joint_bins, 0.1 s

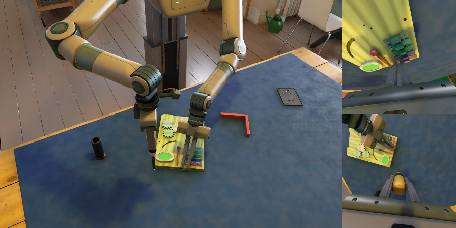R joints 70 58 -73 90 -101 89 -33, 625 -440 1008, 1 1 -100, 90 -43 0, 35. L joints 40 -14 -67 55 22 -48 16, 628 -298 793, 41 -47 -79, 76 65 0, 11. Torso joints 846. Base. Camera 1206 -673 1736, -64 34 -69, 47 88 0

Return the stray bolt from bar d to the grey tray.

128 128 128 128 128 128 128 1 128 128 128 128 128 128 128 21 128 128 128 128
